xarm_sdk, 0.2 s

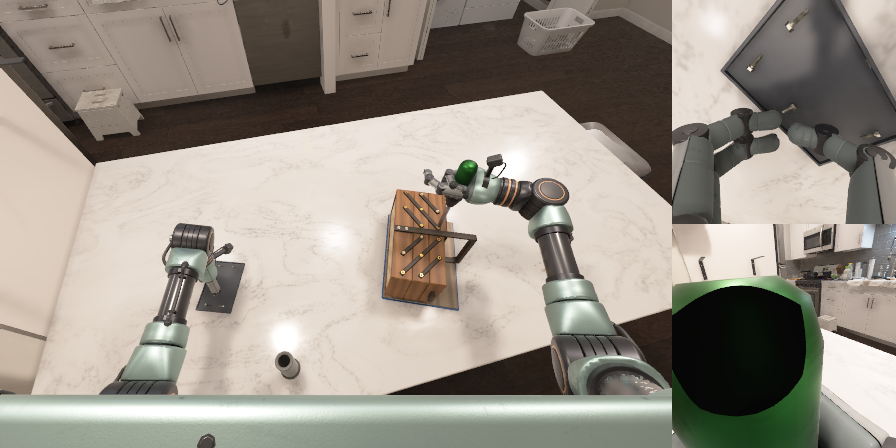R 577 -199 308, 33 94 -3, 94 -33 -2, 0, tips 0 6 136, 12 -31 59, -12 -31 61. L 446 355 20, 1 23 -97, -76 -64 -16, 5, tips 0 12 129, 12 -10 130, -12 -11 131. Base. Head 0 56. Camera 124 0 785, 56 0 -83, 0 -100 0
right.set_servo_cartesian([576.5, -198.8, 308.4, -146.1, -88.1, 36.6])
right.set_gripper_position(0)
right.move_thumb(0.0, 6.4, 136.3)
right.move_index(11.5, -30.6, 59.4)
right.move_middle(-11.5, -30.7, 61.1)
left.set_servo_cartesian([446.3, 355.5, 19.7, -170.8, 9.3, -48.5])
left.set_gripper_position(37)
left.move_thumb(0.0, 11.9, 129.1)
left.move_index(11.5, -10.4, 130.1)
left.move_middle(-11.5, -10.9, 130.7)
base.move(0.0, 0.0, 0.0)
head.move(0.1, 56.0)

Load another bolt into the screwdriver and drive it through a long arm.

right.set_servo_cartesian([575.7, -199.1, 305.3, -147.0, -88.1, 37.5])
right.move_thumb(0.0, 14.6, 131.9)
right.move_index(9.5, 11.4, 20.6)
right.move_middle(-9.5, 11.3, 20.3)
left.set_servo_cartesian([446.3, 355.3, 19.8, -170.8, 9.3, -48.5])
left.set_gripper_position(36)
left.move_thumb(0.0, 12.1, 129.3)
left.move_index(11.5, -10.6, 130.2)
left.move_middle(-11.5, -11.2, 130.5)
head.move(0.1, 56.1)
